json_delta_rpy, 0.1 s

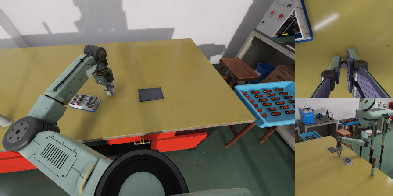R 725 164 36, 1 0 -100, 87 -49 1, 9. Base. Camera 232 -8 551, 63 -7 -77, -11 -99 0

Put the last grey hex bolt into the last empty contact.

{"arm": {"position": {"x": 0.1, "y": 0.4, "z": 7.8}, "grip": 0.05}}
